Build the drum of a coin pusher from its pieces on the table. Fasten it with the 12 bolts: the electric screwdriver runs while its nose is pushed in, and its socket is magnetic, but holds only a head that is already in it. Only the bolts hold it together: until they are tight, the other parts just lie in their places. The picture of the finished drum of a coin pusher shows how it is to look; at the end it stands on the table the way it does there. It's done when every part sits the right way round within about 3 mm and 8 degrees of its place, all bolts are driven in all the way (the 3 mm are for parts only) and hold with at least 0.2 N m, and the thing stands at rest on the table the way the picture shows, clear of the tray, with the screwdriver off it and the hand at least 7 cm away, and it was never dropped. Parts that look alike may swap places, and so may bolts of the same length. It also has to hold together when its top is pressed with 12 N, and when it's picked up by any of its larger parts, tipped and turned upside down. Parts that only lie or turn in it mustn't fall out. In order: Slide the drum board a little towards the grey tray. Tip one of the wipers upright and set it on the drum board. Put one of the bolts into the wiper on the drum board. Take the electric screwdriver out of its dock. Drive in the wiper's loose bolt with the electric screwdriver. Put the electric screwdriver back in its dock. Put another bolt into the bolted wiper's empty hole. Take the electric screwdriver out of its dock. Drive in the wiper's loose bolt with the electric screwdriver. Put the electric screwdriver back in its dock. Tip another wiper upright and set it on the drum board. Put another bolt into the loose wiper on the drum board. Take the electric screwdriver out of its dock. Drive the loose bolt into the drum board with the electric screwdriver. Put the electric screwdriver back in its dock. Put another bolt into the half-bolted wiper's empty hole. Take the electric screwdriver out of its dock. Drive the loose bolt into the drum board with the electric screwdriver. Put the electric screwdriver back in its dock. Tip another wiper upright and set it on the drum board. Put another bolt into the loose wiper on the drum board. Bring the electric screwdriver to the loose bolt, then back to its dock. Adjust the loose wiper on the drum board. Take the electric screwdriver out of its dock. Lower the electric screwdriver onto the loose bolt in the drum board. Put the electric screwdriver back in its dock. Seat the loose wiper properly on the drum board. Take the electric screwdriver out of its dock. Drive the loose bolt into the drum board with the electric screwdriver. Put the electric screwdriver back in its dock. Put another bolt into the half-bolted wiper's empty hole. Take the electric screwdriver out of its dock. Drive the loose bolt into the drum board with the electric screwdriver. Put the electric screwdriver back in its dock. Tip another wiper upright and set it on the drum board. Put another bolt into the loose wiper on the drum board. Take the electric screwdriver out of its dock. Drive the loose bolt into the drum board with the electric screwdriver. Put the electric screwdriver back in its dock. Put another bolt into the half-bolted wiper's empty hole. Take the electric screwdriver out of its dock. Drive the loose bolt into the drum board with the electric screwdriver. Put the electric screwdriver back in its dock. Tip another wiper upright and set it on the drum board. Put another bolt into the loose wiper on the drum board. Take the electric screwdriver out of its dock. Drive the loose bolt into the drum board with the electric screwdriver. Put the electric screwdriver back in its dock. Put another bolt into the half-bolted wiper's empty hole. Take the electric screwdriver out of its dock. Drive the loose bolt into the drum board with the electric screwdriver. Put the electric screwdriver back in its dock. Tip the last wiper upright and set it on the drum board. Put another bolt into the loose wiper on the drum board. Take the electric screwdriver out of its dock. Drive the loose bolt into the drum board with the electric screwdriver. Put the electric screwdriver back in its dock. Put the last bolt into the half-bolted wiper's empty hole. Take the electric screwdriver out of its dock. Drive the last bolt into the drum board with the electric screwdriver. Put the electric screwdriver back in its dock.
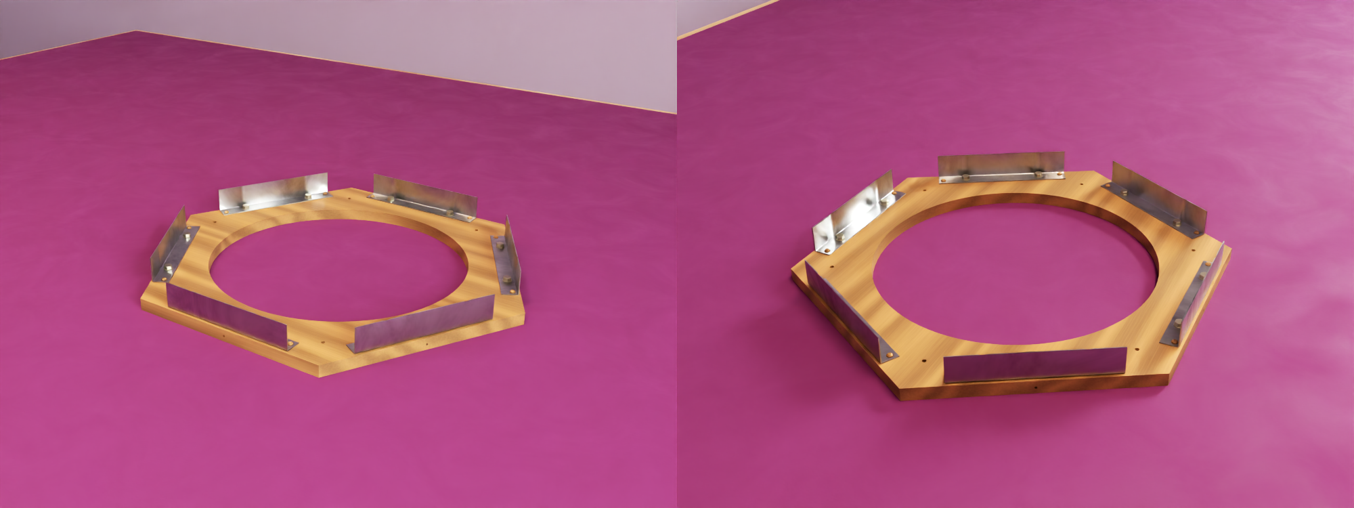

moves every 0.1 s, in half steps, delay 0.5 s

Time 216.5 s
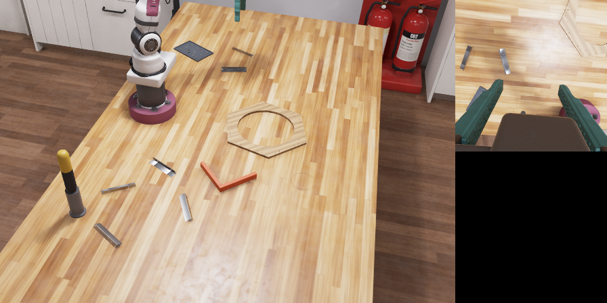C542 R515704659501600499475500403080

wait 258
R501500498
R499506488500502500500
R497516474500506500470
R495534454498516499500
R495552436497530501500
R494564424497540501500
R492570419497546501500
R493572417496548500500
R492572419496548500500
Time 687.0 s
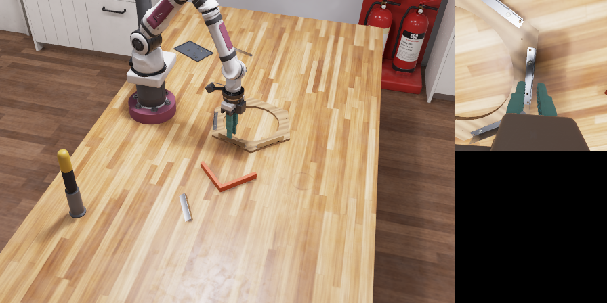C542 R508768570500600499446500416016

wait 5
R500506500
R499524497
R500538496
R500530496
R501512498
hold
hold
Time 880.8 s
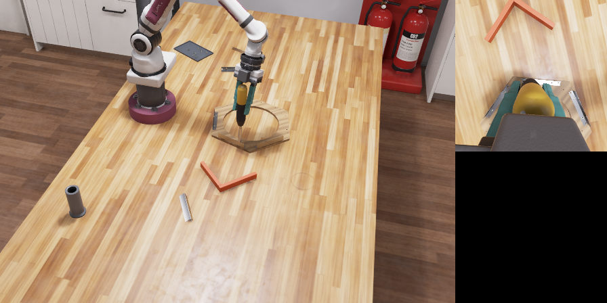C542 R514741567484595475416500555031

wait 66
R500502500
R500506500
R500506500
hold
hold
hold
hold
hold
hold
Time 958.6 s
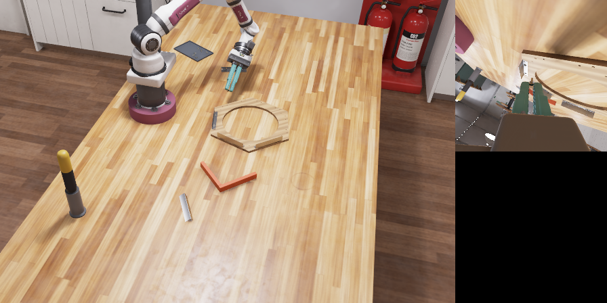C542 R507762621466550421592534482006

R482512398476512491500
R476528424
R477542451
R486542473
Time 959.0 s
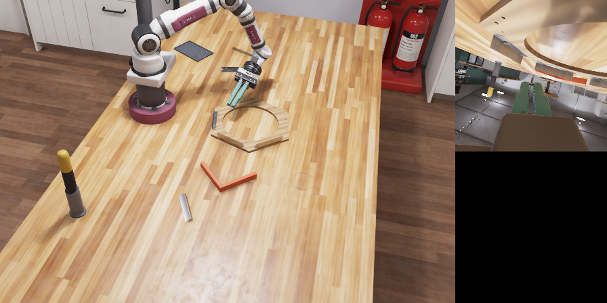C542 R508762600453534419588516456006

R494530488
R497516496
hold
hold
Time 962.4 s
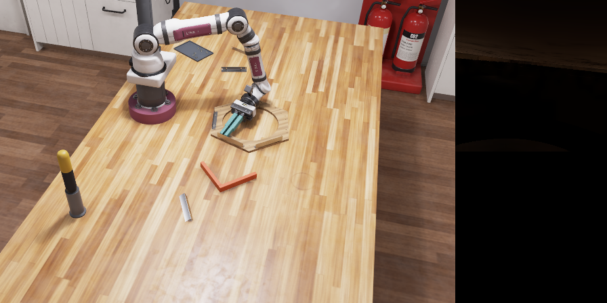C542 R502774575446523419584502445006

hold
hold
hold
hold
hold
hold
hold
hold
hold
hold
hold
hold
hold
hold
hold
hold
hold
hold
R500502500
R498502499
hold
hold
R498502499
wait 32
R500500500500500500514
R500500500500500500505
hold
hold
R501496503
R506490507
R507480512500500500511
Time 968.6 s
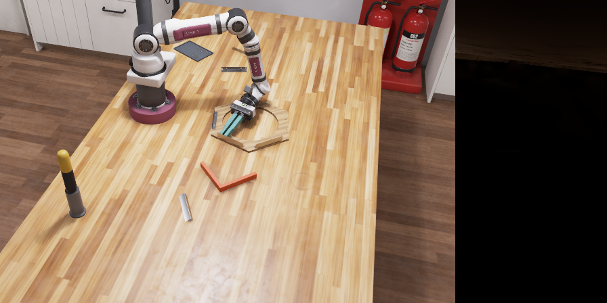C542 R502774575447523419584501445006

R507468512
R506464510
R506470507
R505480504
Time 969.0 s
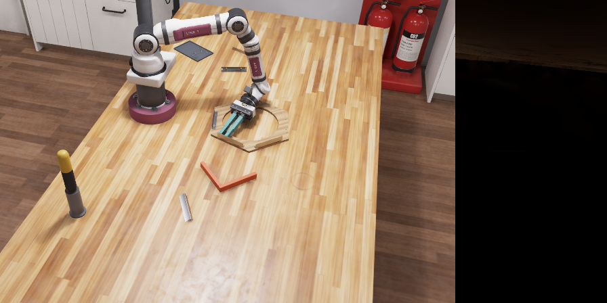C542 R502774575447524419584501445011

hold
R500498500
hold
hold
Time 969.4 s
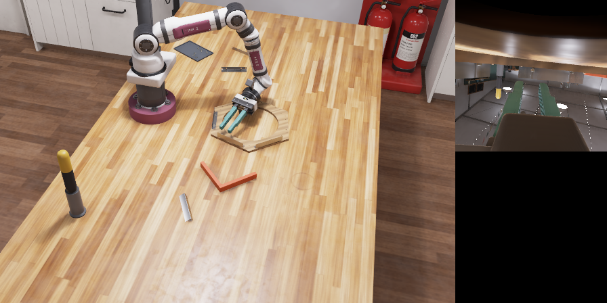C542 R503767578447524419584501446022

hold
hold
hold
hold
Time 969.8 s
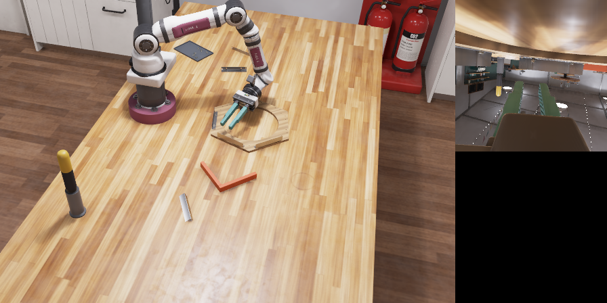C542 R504766578447524419584501445022

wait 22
R492494494
R478486485501502498500
R455478470506516492500
R435476456512536484534
R423474448515554474500
R417474445514564467500
R417474445511566463500
R417476447508568460500
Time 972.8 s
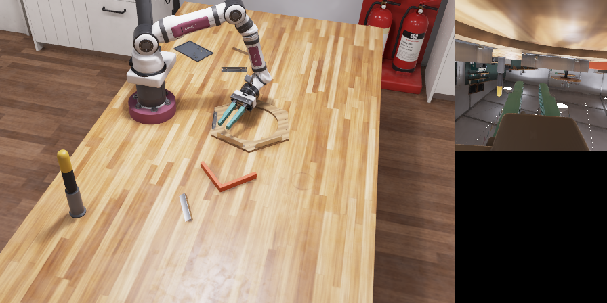C542 R500764576446525420583501444022

R418476448504568460500
R420476449501566461500
R421476447496564461500
R424478446491564463500
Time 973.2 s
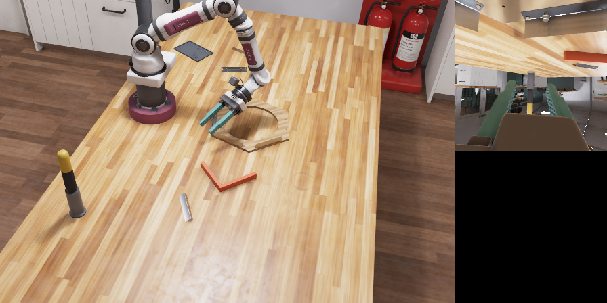C542 R484759565427545448556494417051

R423478448487564463500
R421478447484566464500
R421480447479566466500
R421480447476566467500
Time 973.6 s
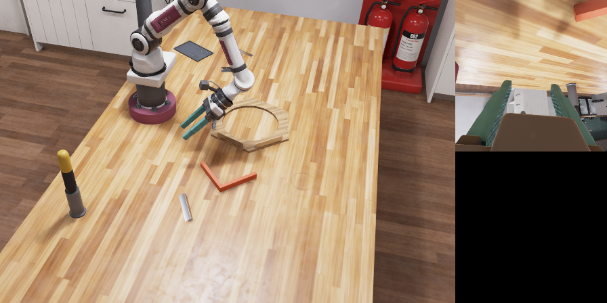C542 R465753553430570489503487401056

R421480447472566469500
R421480447472566471500
R424482446468566474500
R425482447467566476500
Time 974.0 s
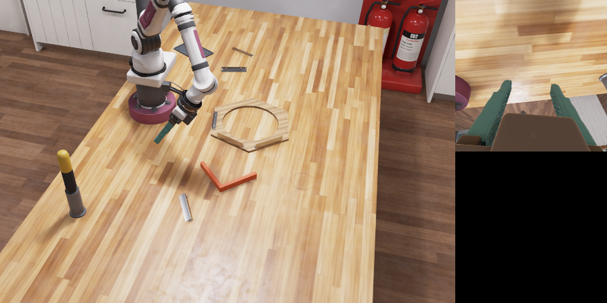C542 R451749544448585508460484410056

R425482447466566479500
R425482447462566482500
R424482446460566486500
R422480445459568487500
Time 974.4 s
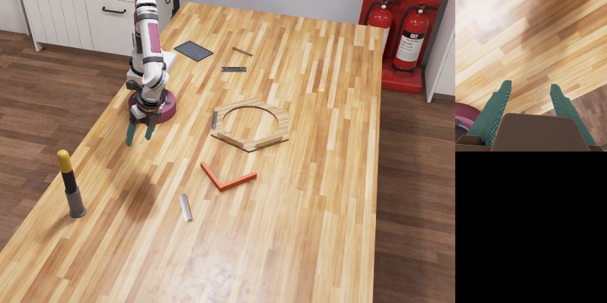C542 R433745532477597508417485447056

R417480441464560492500
R414482435469550494500
R426498423479532497500
R446518413
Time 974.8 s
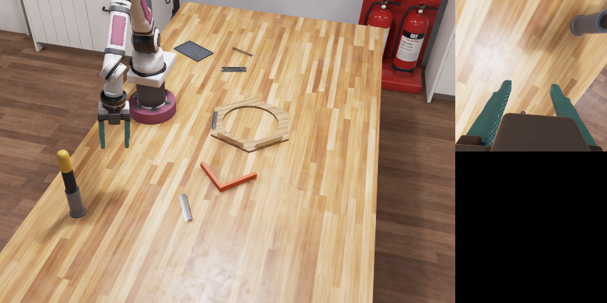C542 R417742522492599491401491494056

R462526416496504503500
R472522427
R482512445
R488506464
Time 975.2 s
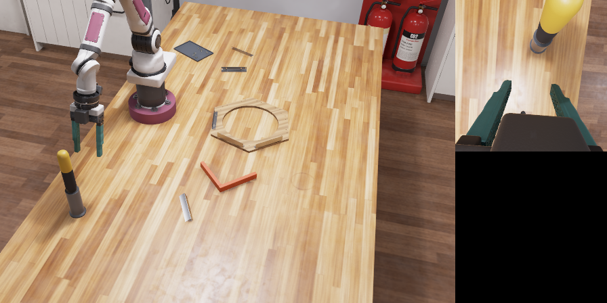C542 R403739511491596474404499528056

R494502480
R498500490
R500500496
R499502497500500500460
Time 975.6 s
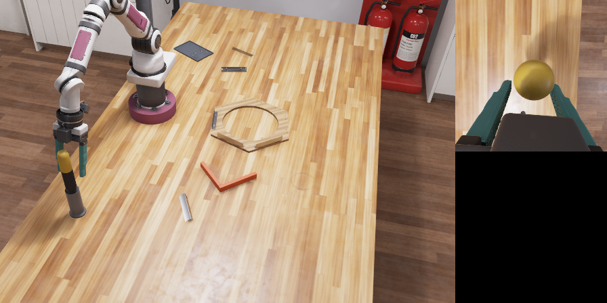C542 R395744496490596474405499531056

R499502497500500500460
R500500500500500500460
R500500500498500499460
R499500502500500500490
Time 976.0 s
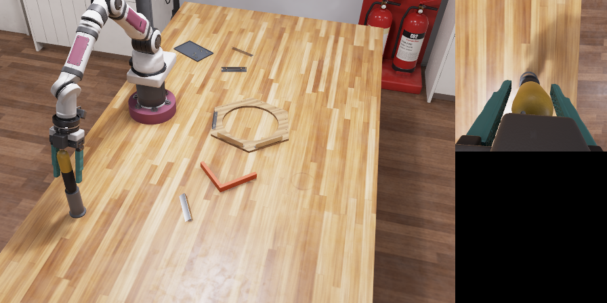C542 R394744492490596473405499531056

R497500501500500500490
R500500500502500501490
hold
hold
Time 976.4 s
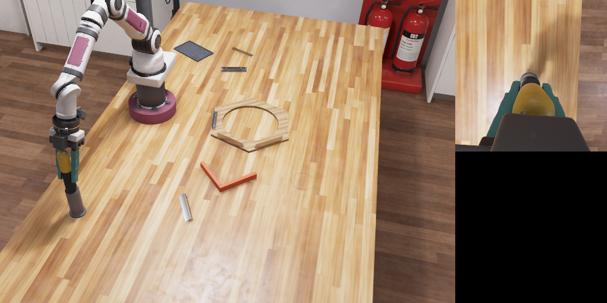C542 R395744492490596472405500531031

hold
hold
hold
hold
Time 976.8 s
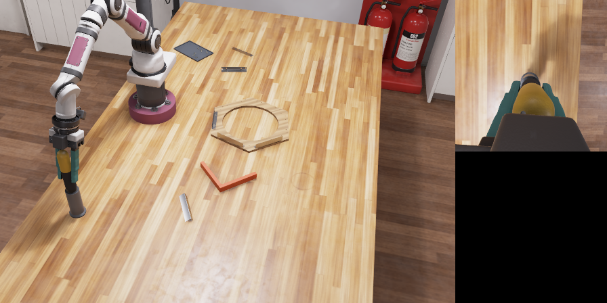C542 R395744492490596473405499531031

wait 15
R499490502
R497472501
R497450501
R500428500
R502420501
R501426498
R501440498
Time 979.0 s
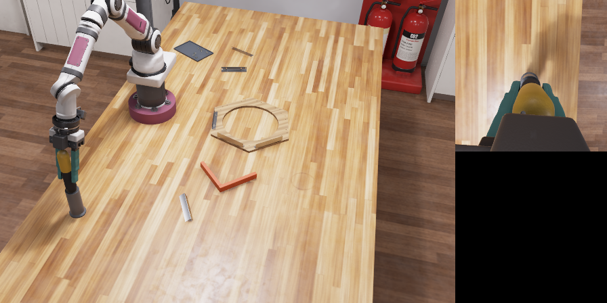C542 R394743492490596473405499531031

R502452501
R508468506
R520482514
R535494525
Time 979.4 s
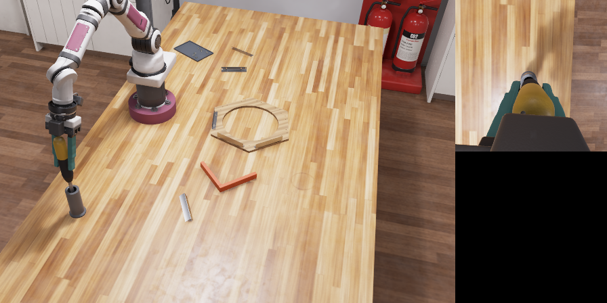C542 R394729492490596473405499531031

R547500536502502496500
R560502546505504494500
R576506558508506493500
R587508563510508494500
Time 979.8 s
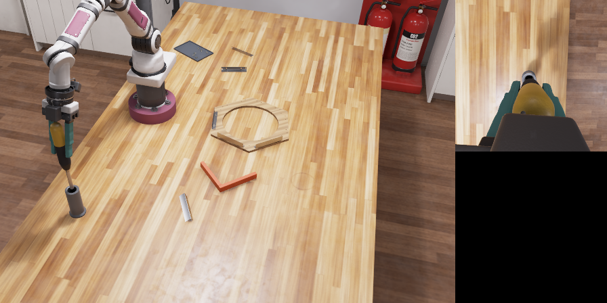C542 R395721493490596473405499532031

R594508564510508494500
R595510565509508495500
R596512568508508497500
R596512568508508497500
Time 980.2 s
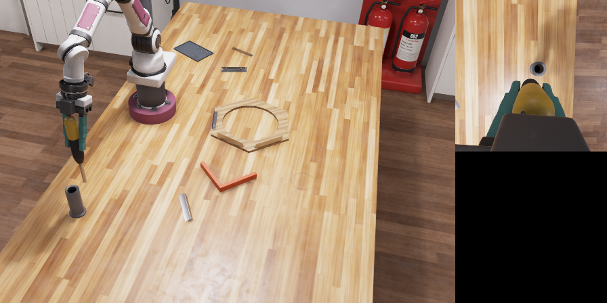C542 R406721501491596474406501533031

R595510567507508499500
R593510566507508499500
R593510566506506501500
R593510566504506502500
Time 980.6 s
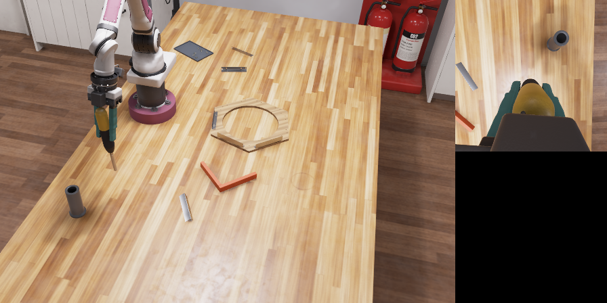C542 R425723514492598479408501539031

R592510568502506501500
R592510568502506501500
R591510570499506502500
R591512570499506502500
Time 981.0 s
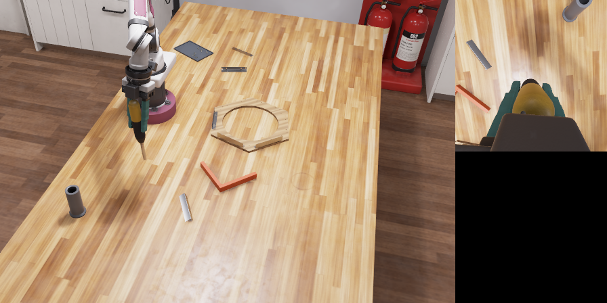C542 R444726527491598483410499544031

R587512570497506501500
R586512571497506501500
R585514573496506500500
R587514574496506500500
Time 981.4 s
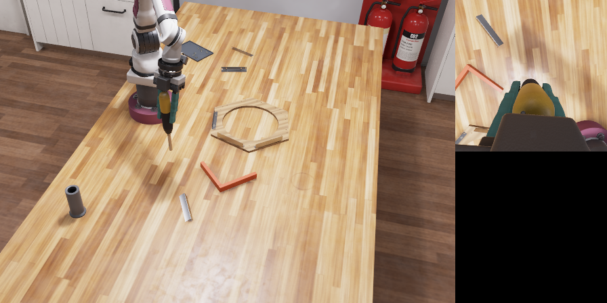C542 R463728541487598483412497548031

R586514571494504499500
R582514570495504497500
R575514562
R557518547
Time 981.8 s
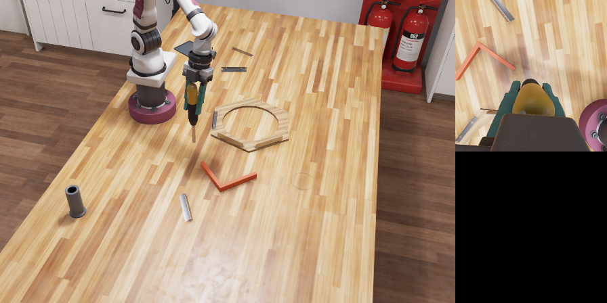C542 R481730555484597480414497552031

R534522527501500498500
R516520512
hold
R502502501
